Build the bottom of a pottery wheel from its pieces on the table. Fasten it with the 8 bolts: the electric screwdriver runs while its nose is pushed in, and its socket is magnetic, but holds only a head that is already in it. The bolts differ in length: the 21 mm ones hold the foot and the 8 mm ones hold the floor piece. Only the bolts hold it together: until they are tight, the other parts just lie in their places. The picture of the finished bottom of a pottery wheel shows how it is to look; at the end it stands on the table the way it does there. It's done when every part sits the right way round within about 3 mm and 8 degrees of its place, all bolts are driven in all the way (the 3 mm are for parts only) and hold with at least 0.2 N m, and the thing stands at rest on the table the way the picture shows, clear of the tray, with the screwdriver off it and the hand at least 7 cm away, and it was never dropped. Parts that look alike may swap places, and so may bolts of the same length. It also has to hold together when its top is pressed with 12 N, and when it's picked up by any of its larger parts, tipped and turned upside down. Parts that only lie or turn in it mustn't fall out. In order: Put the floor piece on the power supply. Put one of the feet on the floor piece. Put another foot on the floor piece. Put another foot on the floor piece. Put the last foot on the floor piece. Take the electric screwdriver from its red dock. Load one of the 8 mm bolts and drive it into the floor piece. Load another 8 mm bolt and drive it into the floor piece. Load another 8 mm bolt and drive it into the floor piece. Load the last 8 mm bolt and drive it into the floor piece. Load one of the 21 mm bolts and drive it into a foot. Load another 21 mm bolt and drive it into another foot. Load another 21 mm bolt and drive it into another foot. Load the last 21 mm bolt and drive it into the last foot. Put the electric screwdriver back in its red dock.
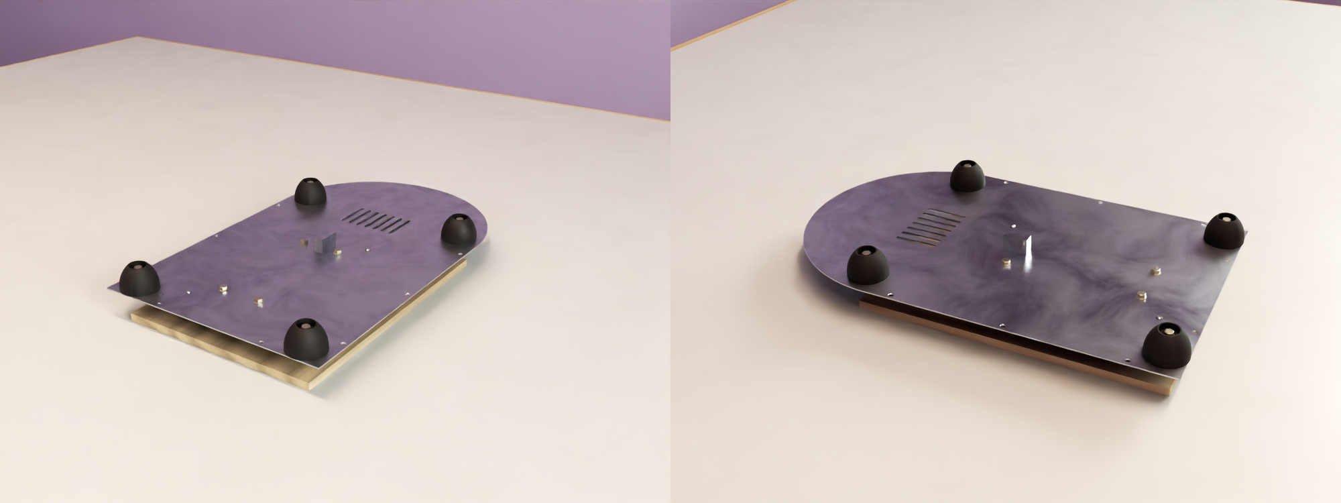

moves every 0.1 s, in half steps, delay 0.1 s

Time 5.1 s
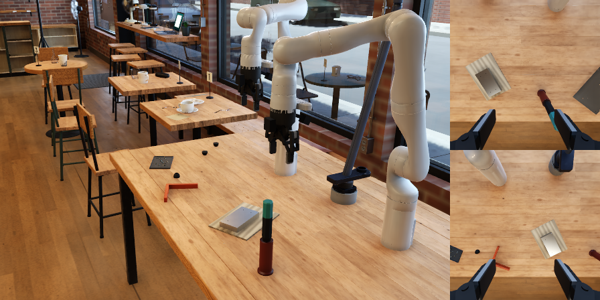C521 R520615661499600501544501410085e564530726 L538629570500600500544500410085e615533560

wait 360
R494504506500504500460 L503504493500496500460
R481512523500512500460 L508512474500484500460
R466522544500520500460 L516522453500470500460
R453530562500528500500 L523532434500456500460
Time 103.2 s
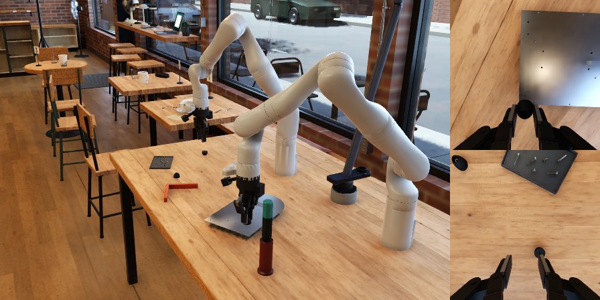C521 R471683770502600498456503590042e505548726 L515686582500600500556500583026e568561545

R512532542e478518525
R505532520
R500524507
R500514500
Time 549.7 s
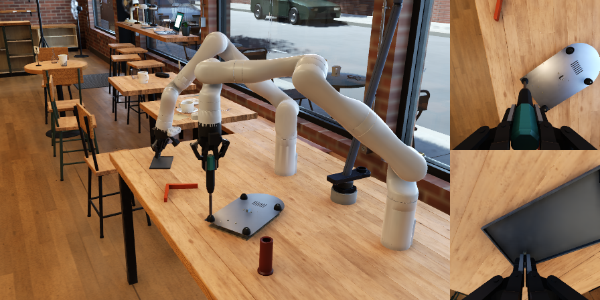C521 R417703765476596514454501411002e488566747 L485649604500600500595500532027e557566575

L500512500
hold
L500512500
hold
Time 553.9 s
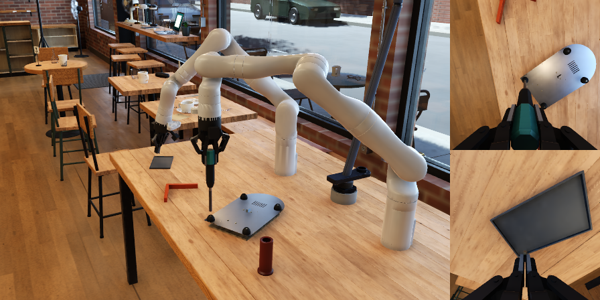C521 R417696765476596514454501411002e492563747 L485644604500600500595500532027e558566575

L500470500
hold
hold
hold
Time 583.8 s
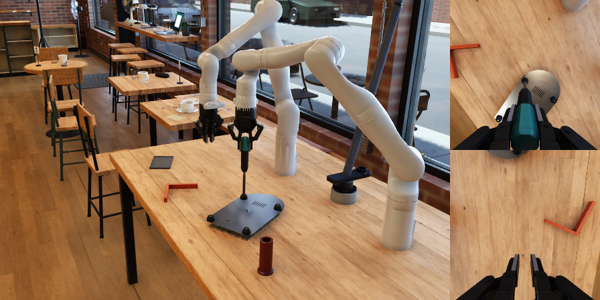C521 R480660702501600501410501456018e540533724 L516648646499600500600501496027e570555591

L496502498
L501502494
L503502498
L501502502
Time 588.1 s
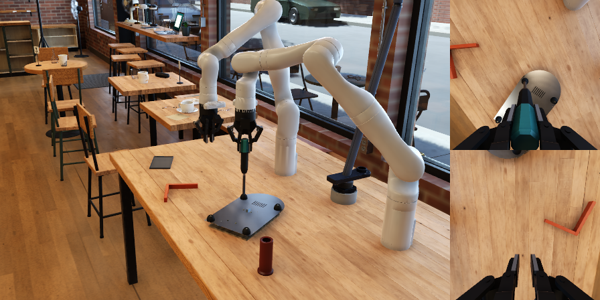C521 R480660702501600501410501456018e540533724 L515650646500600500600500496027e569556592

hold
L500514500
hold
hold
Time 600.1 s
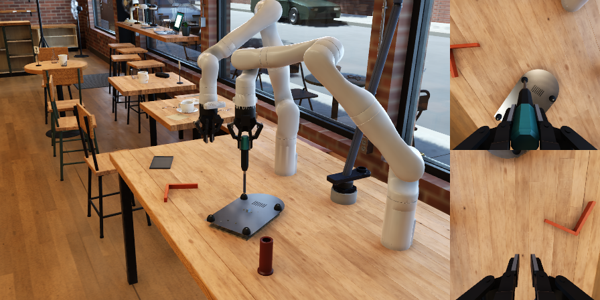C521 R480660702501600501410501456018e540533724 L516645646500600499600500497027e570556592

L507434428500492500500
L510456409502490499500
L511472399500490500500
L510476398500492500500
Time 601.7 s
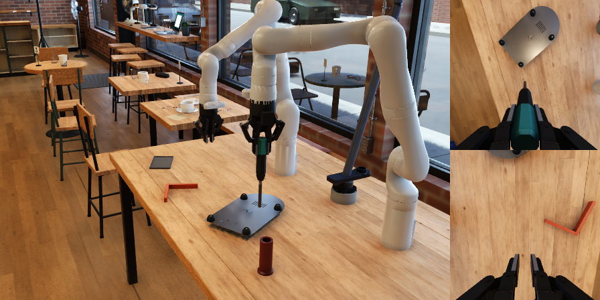C521 R480660702501600501410501456018e540533724 L524621564500600501597500523027e602537558

L510486405497492499500
L508494410499492498500
L507506423500492500500
L506518440500494500500
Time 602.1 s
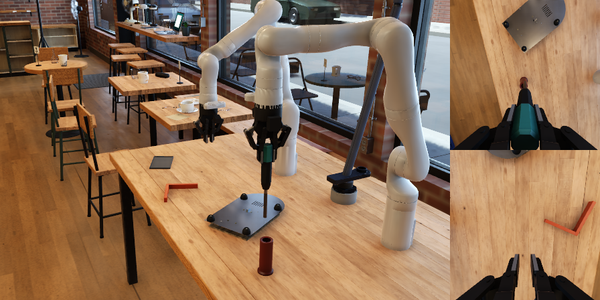C521 R480660702501600501410501456018e540533724 L526619544500600500596499528027e604538553

L503528467498496501500
L503532486
L502538499500498500500
L501544502
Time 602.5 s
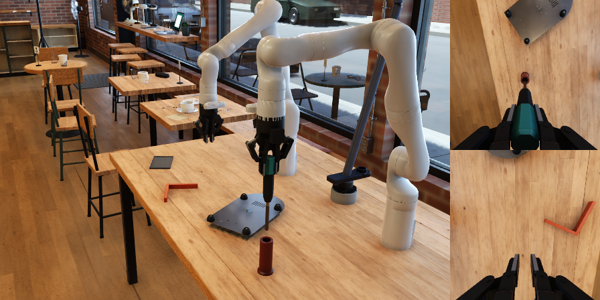C521 R480660702501600501410501456018e540533724 L527626538500600500595500531027e604539550

L500552500
L500556500
L500558500
L500558500
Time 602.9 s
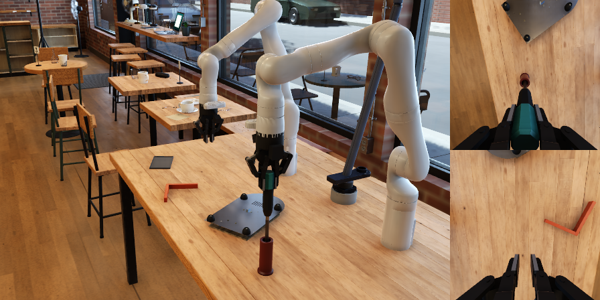C521 R480660702501600501410501456018e540533724 L527637538501600500595499531027e602540549

L500556500
L501556502
L500548500
L500538500
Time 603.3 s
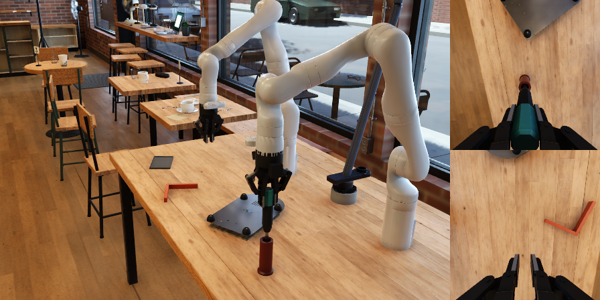C521 R480660702501600501410501456018e540533724 L527649538501600501595499531027e599541546

L500526500
L500518500
L500512500
L500510500
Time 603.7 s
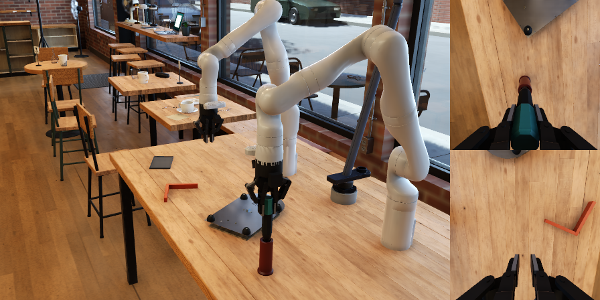C521 R480660702501600501410501456018e540533724 L527656538500600500595499531027e597542545

L500510500
L500508500
L500506500
hold
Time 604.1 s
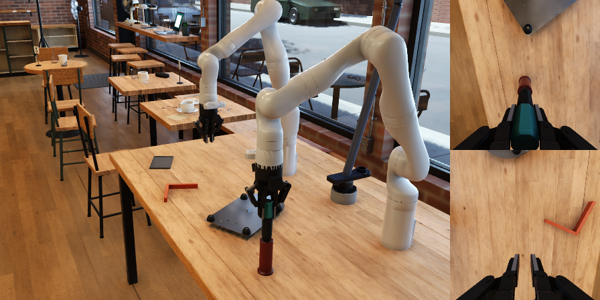C521 R480660702501600501410501456018e540533724 L527658538500600501595499531027e596543545

hold
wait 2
L500500500498500501528
hold
L500500500500500500500
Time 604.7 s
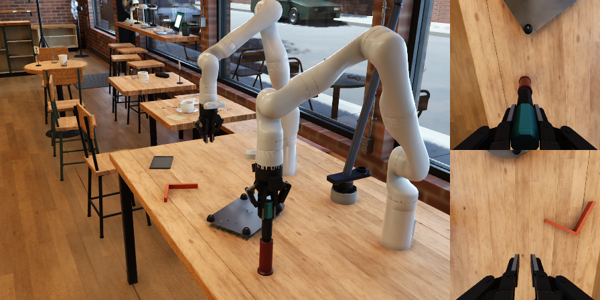C521 R480660702501600501410501456018e540533724 L527658538500600500595500531027e596543545

hold
hold
hold
L500492500
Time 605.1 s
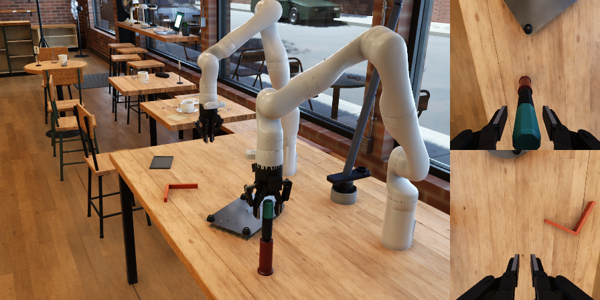C521 R480660702501600501410501456018e540533724 L527658538500600500595500531055e596543545

L500474500
L500452500
L500436500
L500430500
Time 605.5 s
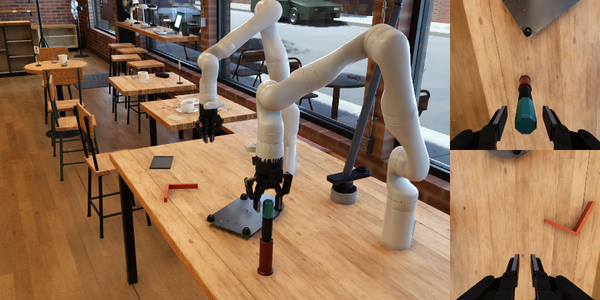C521 R480660702501600501410501456018e540533724 L527651538500600500595500531055e598542546

L500430500
L500438500
L500448500
L500458500
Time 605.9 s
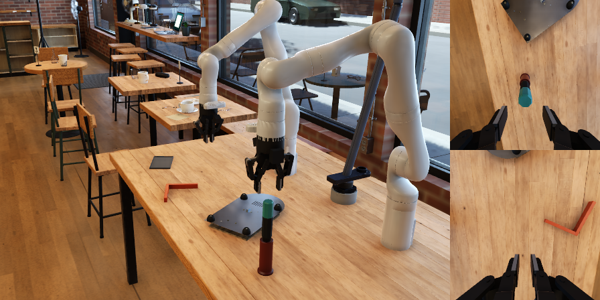C521 R480660702501600501410501456018e540533724 L527637538500600500595500531055e602539549

L500466500
L500478500
hold
L500498500
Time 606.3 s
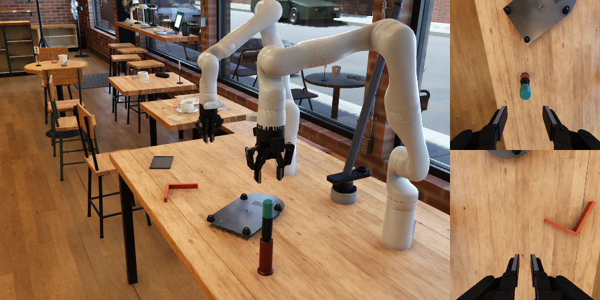C521 R480660702501600501410501456018e540533724 L527631538500600500595500531055e604539550

hold
hold
hold
hold
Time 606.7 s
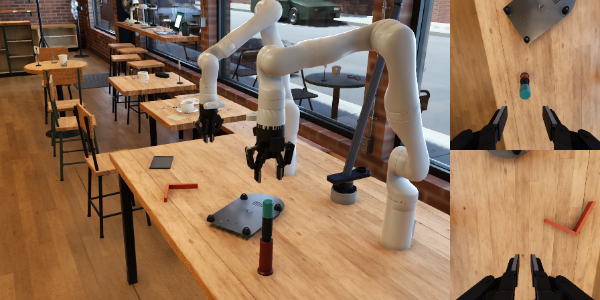C521 R480660702501600501410501456018e540533724 L527630538500600500595500531055e603539549

hold
hold
hold
hold
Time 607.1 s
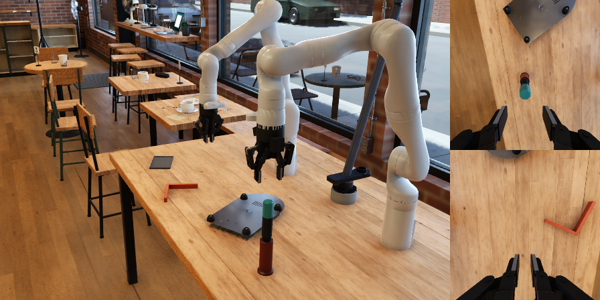C521 R480660702501600501410501456018e540533724 L527630538500600500595500531055e603539549

hold
hold
hold
hold
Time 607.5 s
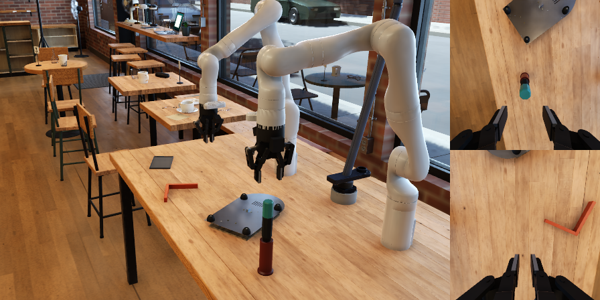C521 R480660702501600501410501456018e540533724 L527631538500600500595500531055e603539549

done
